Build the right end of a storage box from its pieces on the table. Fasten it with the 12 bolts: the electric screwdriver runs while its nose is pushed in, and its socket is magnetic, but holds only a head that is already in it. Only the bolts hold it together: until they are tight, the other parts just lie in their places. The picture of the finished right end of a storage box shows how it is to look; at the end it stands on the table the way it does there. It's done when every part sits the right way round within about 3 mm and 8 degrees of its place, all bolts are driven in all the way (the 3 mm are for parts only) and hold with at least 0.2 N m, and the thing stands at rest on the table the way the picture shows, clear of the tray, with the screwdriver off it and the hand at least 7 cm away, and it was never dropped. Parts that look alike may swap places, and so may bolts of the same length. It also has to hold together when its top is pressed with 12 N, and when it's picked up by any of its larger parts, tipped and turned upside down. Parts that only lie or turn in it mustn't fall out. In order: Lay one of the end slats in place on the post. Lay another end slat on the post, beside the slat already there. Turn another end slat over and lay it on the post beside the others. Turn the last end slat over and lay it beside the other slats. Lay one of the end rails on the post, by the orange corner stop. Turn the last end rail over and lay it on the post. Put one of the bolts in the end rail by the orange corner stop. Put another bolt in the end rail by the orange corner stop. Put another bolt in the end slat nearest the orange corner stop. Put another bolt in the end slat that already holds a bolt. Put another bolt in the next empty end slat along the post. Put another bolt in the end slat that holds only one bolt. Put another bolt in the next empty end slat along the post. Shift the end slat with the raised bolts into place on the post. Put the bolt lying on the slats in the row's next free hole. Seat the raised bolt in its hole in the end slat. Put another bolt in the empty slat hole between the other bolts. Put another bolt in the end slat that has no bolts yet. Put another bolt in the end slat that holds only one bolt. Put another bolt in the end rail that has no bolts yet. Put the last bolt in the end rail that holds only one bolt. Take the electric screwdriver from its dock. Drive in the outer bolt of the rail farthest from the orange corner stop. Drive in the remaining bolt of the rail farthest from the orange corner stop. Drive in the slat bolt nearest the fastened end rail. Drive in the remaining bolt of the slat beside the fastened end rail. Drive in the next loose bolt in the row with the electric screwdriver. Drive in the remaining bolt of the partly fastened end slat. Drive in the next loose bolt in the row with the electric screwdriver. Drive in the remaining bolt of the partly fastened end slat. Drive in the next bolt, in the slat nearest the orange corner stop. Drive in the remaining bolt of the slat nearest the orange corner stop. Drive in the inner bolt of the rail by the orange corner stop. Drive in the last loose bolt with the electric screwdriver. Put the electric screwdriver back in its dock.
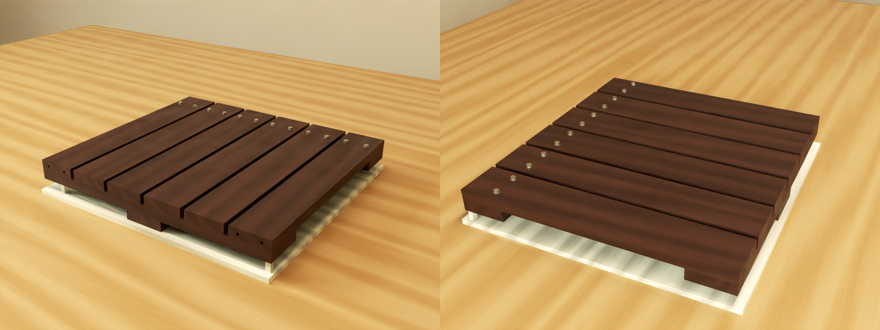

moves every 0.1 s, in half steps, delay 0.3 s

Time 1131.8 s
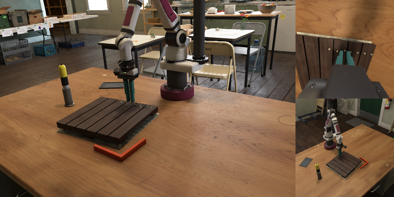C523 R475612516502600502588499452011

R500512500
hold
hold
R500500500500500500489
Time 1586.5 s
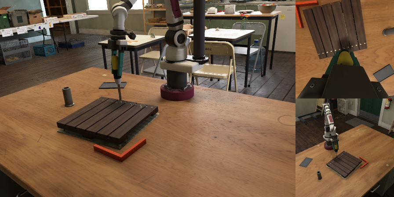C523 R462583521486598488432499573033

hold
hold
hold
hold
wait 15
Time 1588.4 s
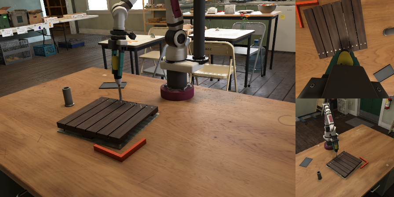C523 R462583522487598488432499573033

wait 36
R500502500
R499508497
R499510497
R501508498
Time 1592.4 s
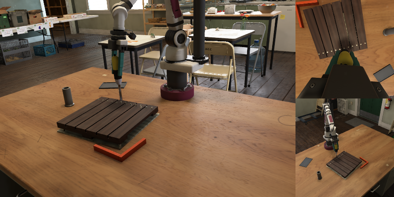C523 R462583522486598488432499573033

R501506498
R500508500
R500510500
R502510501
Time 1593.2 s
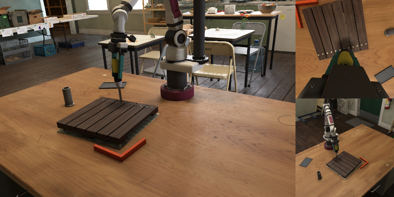C523 R462586521486598487432500573033

hold
hold
hold
hold
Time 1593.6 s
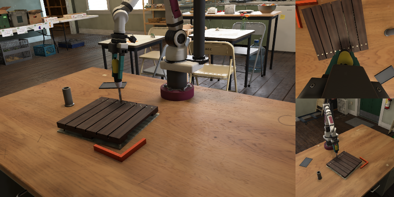C523 R462586521486598488432499573033

hold
R502502501
R502494501
R501488503
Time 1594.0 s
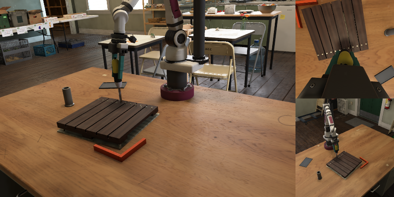C523 R462586521486598488432499573033

R503484504500500500500
R503482504
hold
R500496500
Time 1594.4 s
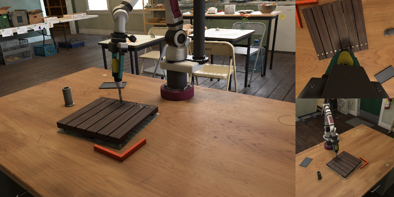C523 R462585521486598488432500573033

hold
hold
hold
hold
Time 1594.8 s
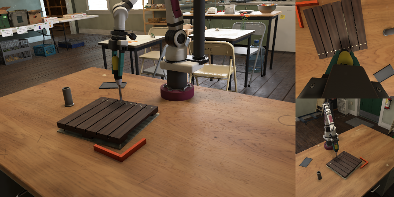C523 R463583522486598488432499573033

hold
hold
hold
hold
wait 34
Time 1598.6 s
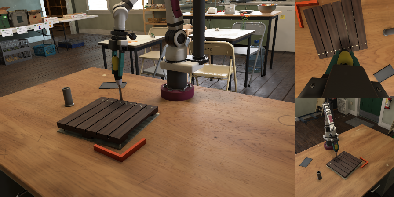C523 R463583522486598488432499573033

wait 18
R499502497
R497506496
R497506496
R498504499
R500504500
R500506500
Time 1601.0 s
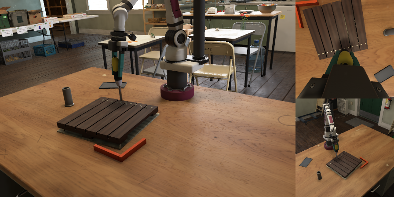C523 R462584521486598488432499573033

R500508500
R500510500
R500510500
R500510500
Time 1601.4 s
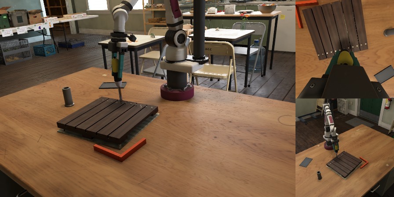C523 R462585521486598488432499573033

R499510502500500500500
R503508504
hold
R499510497
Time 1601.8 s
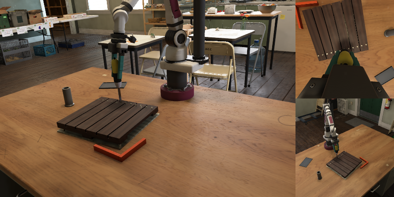C523 R461586521483598488432497573033

R501508503
hold
hold
hold
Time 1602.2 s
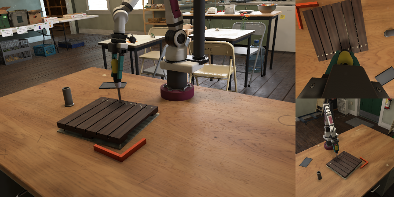C523 R462586521484598487432499573033

hold
R502500501
R500492500
R502486501500502500500
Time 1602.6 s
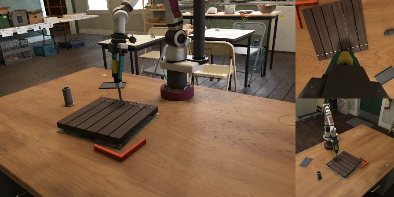C523 R462586521485598487432499573033

R503480502499500502500
R505482503
R502492501497500501500
hold
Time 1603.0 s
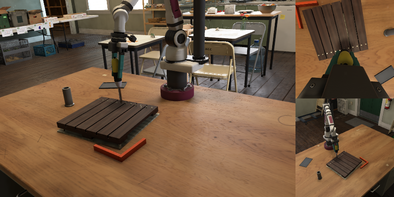C523 R462584521485598487432499573033

R500498500500500500500
hold
hold
hold
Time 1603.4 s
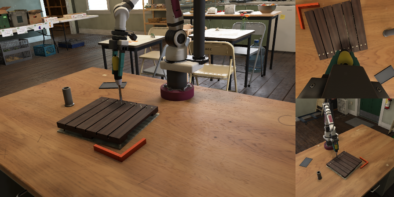C523 R463583521484598486432500573033

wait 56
R500500500
R497504501
R497508501
R500506500
R500504500
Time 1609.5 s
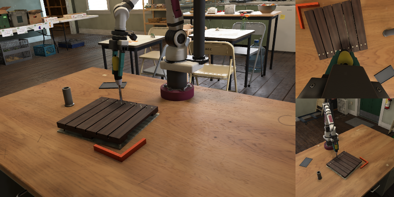C523 R462583521484598486432500573033

R500504500
R500506500
R500508500
R500508500
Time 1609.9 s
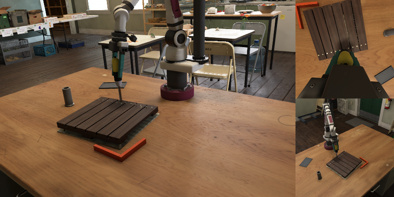C523 R462585521484598486432500573033

R502508501
R500508500
hold
hold
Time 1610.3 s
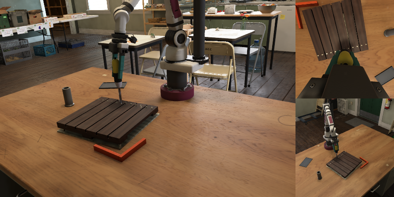C523 R462586521484598486432500573033

hold
hold
hold
R501504503
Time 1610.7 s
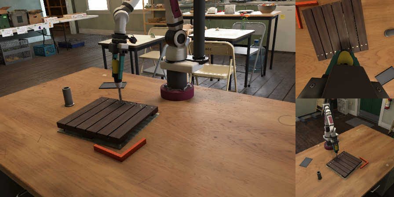C523 R462586521484598486432500573033

hold
hold
hold
R500504500
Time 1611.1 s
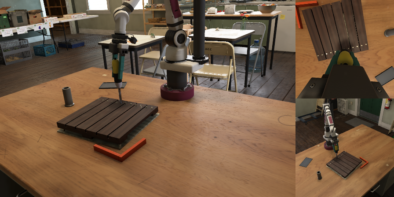C523 R462586521484598485432500573033

R500506500
hold
hold
hold
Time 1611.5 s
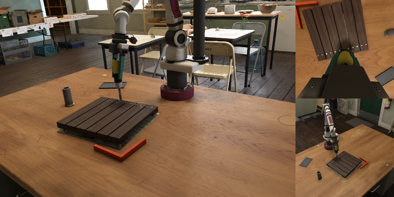C523 R462587521484598486432500573033

hold
R502506501
hold
hold
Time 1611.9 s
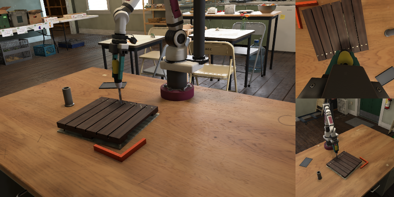C523 R462587521484598486432500573033

R500506500
hold
R500506500
hold
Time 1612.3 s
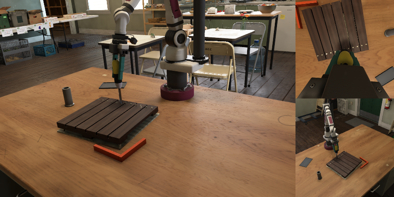C523 R462587521484598486432500573033

R500506500
hold
R500506500
R501506503
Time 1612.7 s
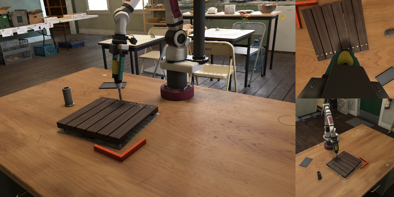C523 R462587521484598486432500573033

hold
R499506502
R500508500
hold
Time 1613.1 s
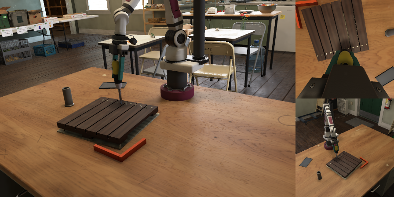C523 R462587521484598485432500573033

hold
hold
hold
hold
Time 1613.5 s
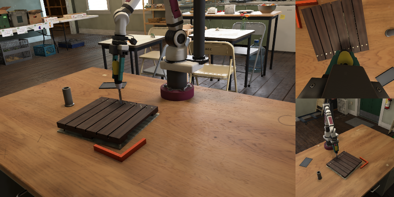C523 R462588521484598486431500573033

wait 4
R500502500
R502494501
R502486501
R502478501500500500500
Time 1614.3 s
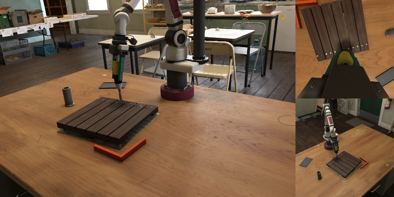C523 R462588521484598486432500573033

R511474497500500500500
R524480490499500502500
R530488487
R526494487497500501500
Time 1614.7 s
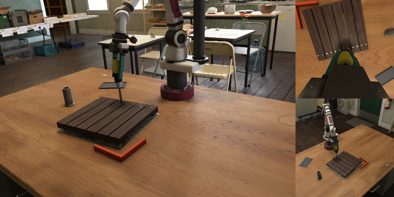C523 R462584521484598486432500573033

R517498491
hold
hold
hold
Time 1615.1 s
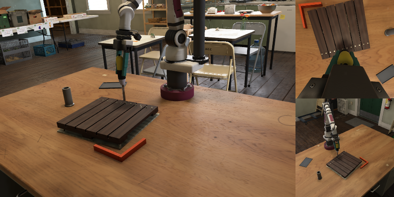C523 R468583519483597485432500574033

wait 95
R501500498
R503504499
R503506499
R501506498
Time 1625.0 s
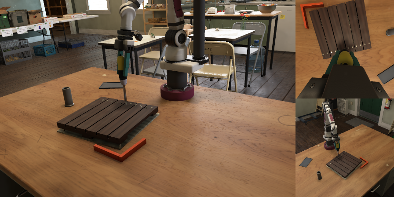C523 R468583519483597485432500573033

R500504500
R500504500
R500506500
R500508500
